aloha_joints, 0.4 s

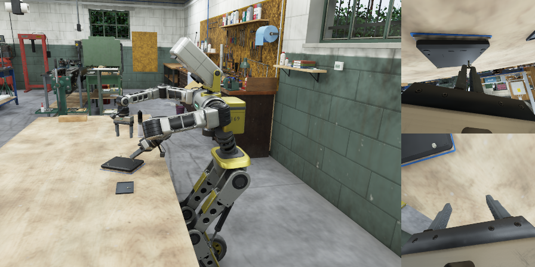R joints 92 54 -98 88 91 -84 -28, 490 -309 872, -1 -1 -100, 88 -47 0, 80. L joints 82 9 -113 113 22 -86 -93, 438 -39 834, 78 -12 -62, 38 87 31, 8. Torso joints 353. Base. Camera 400 1490 1395, -20 -94 -28, -98 20 2
[1.436, 0.153, -1.964, 1.967, 0.380, -1.502, -1.626, 0.07, 1.611, 0.938, -1.713, 1.534, 1.592, -1.473, -0.482, 0.73, 0.353, 0.000, 0.000, 0.000]

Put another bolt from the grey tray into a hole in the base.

[1.323, 0.028, -2.124, 1.902, -0.111, -1.435, -1.448, 0.00, 1.611, 0.938, -1.713, 1.534, 1.592, -1.472, -0.482, 0.73, 0.353, 0.000, 0.000, 0.000]
